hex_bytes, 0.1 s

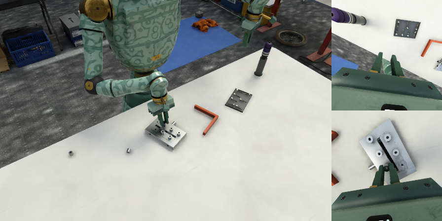R -6 861 713, 14 97 -21, -83 0 -55, 15. L 391 644 1037, 0 100 1, -63 1 -78, 24. Base. Camera 911, 0 74 67, 100 0 0

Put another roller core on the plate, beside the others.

7F77FE810800800800FF3800800800800800800C7C800800800
